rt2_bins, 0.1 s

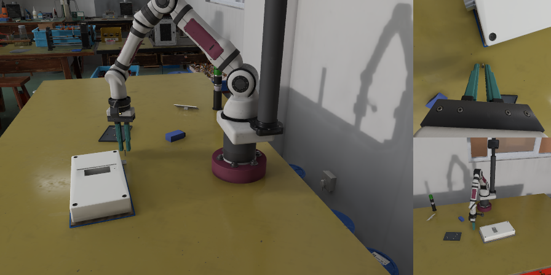R 346 -176 794, -1 0 -100, 96 -29 -1, 13. Camera 314 918 1303, -20 -89 -41, -97 22 0

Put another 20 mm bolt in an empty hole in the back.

0 129 128 128 128 128 128 213
